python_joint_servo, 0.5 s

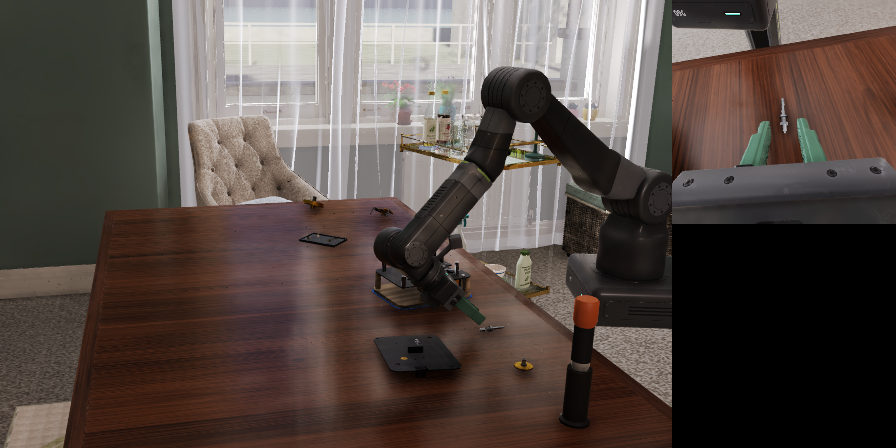R joints -31 64 69 14 94 14, 427 210 802, -74 -16 -66, -21 98 0, 31. Torso joints 435. Base. Camera 621 1679 1403, 6 -96 -27, -100 -7 1
arm.servo_j([-0.540, 1.122, 1.211, 0.247, 1.633, 0.241])
arm.gripper.move(0.031)
torso.move(0.435)
base.move(0.000, 0.000, 0.000)

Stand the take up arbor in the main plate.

arm.servo_j([-0.540, 1.129, 1.224, 0.253, 1.615, 0.229])
arm.gripper.move(0.020)
